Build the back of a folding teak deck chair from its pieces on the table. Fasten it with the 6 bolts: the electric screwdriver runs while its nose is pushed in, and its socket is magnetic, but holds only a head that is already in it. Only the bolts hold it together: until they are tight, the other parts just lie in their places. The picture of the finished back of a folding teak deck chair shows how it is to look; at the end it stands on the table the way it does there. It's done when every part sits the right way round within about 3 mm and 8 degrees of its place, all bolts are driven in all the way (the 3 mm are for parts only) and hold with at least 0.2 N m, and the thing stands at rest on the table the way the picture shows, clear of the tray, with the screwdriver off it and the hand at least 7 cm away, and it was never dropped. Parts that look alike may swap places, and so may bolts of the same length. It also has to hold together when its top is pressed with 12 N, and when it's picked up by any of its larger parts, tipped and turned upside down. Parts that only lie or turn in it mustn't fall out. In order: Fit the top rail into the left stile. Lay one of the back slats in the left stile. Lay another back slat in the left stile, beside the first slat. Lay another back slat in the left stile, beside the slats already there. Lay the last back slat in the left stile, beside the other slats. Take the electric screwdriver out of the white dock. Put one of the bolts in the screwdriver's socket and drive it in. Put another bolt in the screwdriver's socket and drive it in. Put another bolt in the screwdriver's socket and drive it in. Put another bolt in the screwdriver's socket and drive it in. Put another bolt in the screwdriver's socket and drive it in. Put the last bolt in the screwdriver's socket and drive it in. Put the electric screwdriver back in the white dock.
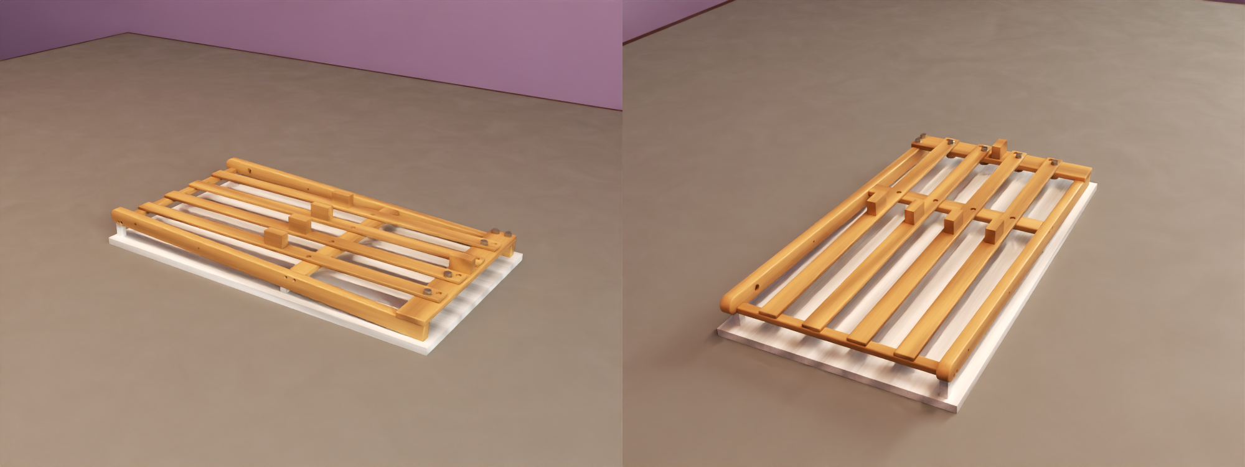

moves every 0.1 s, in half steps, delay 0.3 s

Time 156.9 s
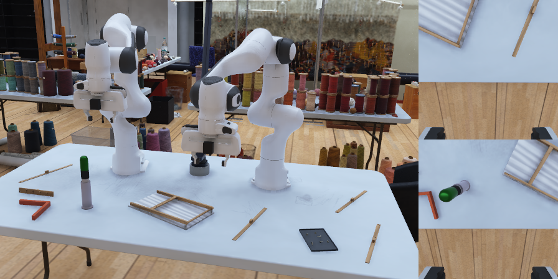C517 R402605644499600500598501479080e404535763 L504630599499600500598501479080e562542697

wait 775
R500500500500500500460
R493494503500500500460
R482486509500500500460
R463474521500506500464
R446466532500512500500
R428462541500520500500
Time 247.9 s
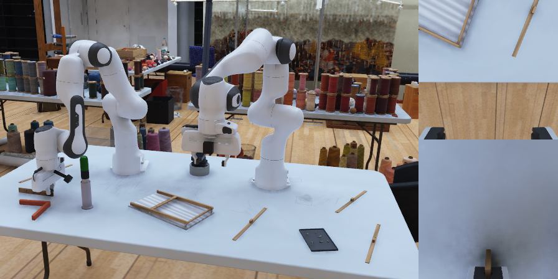C517 R332697683500600501477501403004e373551725 L504630599499600500598501479080e562542697

R504416488 L435490547495480526500
R505404485497502499500 L435490547494478528500
R505398481494508496500 L433490548495478530500
R506398476491514493500 L431490548496478529500
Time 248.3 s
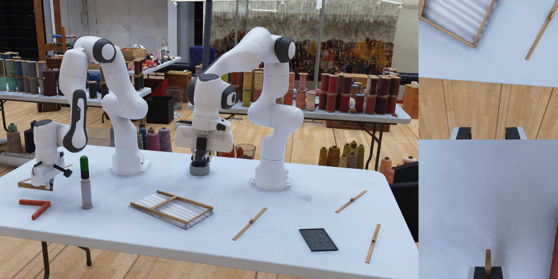C517 R332689682500600501477501403004e378546731 L495629605491600497599508485024e563540701

R508400471485520489500 L433488548499478530500
R510404470482524486500 L433488548499478530500
R510408470479526485500 L431488548500480532500
R510410470478526483500 L432490546500480532500
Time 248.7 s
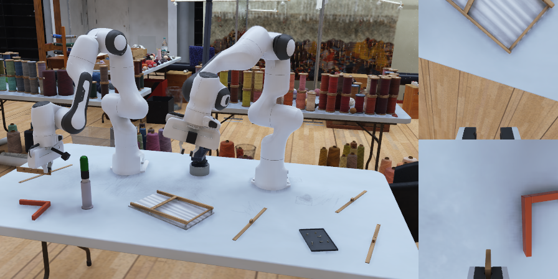C517 R333668679502600497472497404004e388538746 L481626615472596491596528501022e564538708

R508412471479526480500 L434488545502480532500
R506412472481526479500 L437488546503482531500
R507412474481524479500 L436486544503482531500
R507412474481524479500 L434490545504482533500
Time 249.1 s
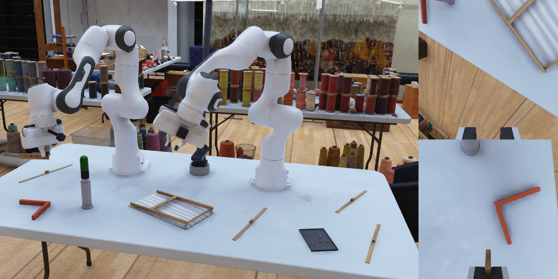C517 R335649673510598481454488412004e395536758 L467624625453587485586549515022e563538712

R505412474480524478500 L429492543506484532500
R507414474482524477500 L425502540506486528500
R510414470483522474500 L424512530504490522500
R515416468483522474500 L432522518503494512500
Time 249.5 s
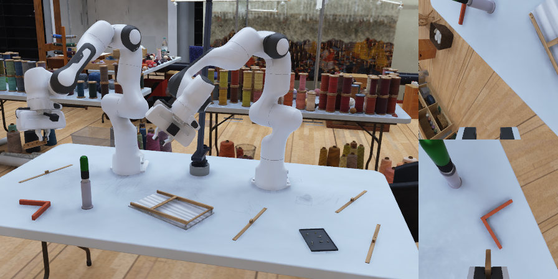C517 R337630667519592465437484424004e400536767 L453621634436574479569567528022e561538713

R522420463483522474500 L452524504502496506500
R533426459483520474500 L471518496
R546438454485518472500
R556450450485520472500 L497502499
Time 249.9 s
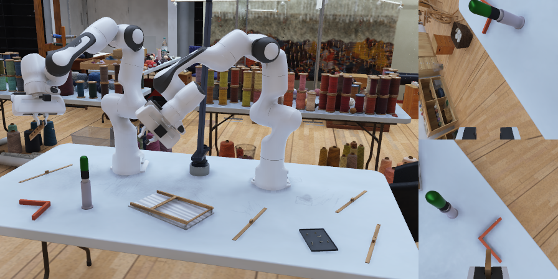C517 R340613661528582451422489438004e402536772 L438623640427564476555576535022e552541708

R566466449486518471500
R572482448486516469500
R577490449484516470500 L500500500
R579496450486516469500
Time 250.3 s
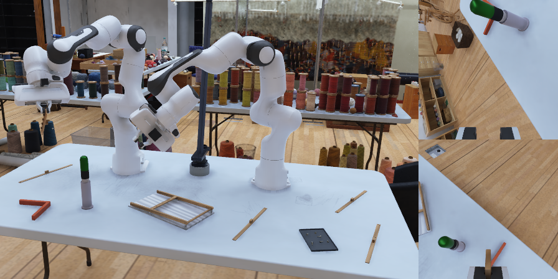C517 R349599652534570438413499451004e404536775 L434625640427564476554576536022e548543706

R580496452488516468500
R579500454487514466500
R577506455487512466500
R576516459487510466500
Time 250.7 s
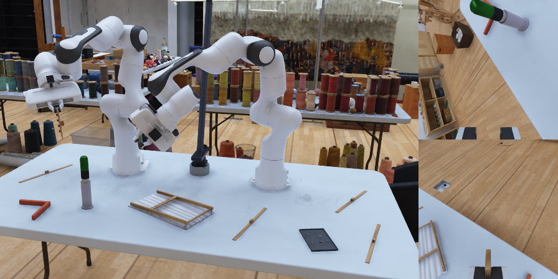C517 R364596641540555427409515461004e404536776 L435625640427564476554576536022e548543706

R579524467489510466500
R579528476489508466500
R578540485489508466500
R574550492489506466500
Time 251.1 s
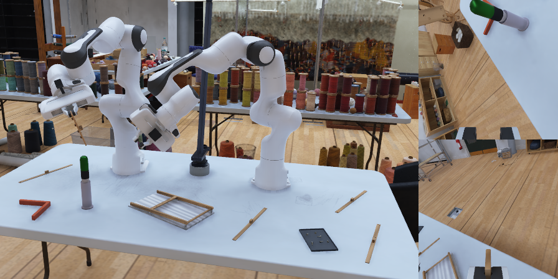C517 R381597632544538419412534468004e402536772 L435625640427564476554576536022e548543706

R575560501491504465500
R571562507489502468500
R566562511492502475500
R554556511496502484500
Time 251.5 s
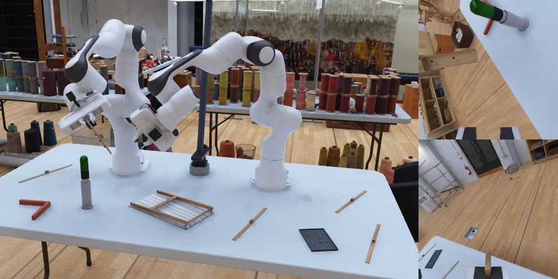C517 R397605628547520414421553470004e402536767 L435625640427564476554576536022e548543706

R540542508
R525526503
R513512501500498500500
hold
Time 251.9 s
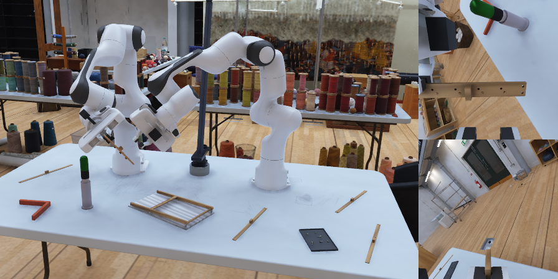C517 R411618630547507412431565468004e401536760 L435625640427564476554576536022e548543706

hold
hold
hold
hold
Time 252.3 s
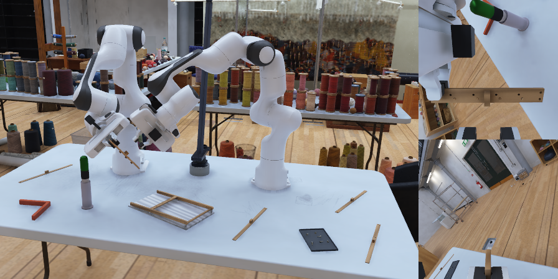C517 R415621630548507412431565468004e402536758 L435625640427564476554576536022e548543706

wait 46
L496502500
L493506498
L487512494
L481516490501500502500
L474522489
